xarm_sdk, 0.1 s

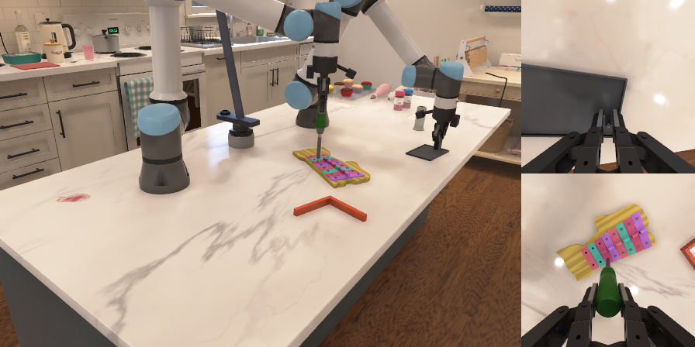R 348 -9 214, 0 0 -100, 53 -85 0, 29. L 607 421 30, -3 15 -99, 0 99 15, 11. Camera 979 -1115 516, -57 72 -39, 78 62 1
right.set_servo_cartesian([347.6, -8.9, 214.1, 179.7, 0.0, 32.0])
right.set_gripper_position(286)
left.set_servo_cartesian([606.6, 421.4, 30.0, 171.3, -1.9, -179.6])
left.set_gripper_position(106)

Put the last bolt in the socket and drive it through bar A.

right.set_servo_cartesian([347.6, -8.8, 214.4, 179.7, 0.0, 32.0])
right.set_gripper_position(0)
left.set_servo_cartesian([606.5, 421.4, 29.2, 171.3, -1.9, -179.5])
left.set_gripper_position(57)
